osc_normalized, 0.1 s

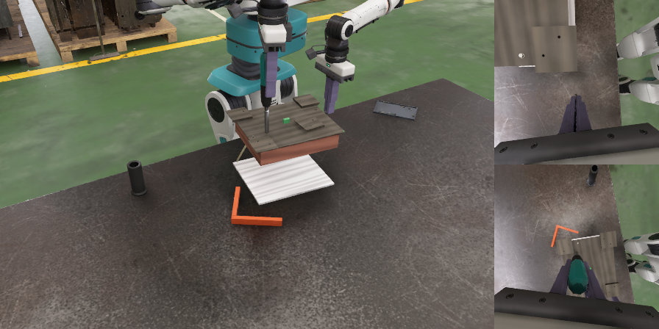R 433 -378 322, 0 0 -100, -79 61 0, 27. L 388 -59 128, 0 0 -100, -97 23 0, 2. Base. Camera 1111 -1067 802, -60 54 -59, 67 74 0

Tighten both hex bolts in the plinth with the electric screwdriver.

[0.000, 0.000, 0.000, 0.000, 0.000, 0.000, 0.74, 0.000, 0.000, 0.000, 0.000, 0.000, 0.000, 1.00, 0.000, 0.000, 0.000]
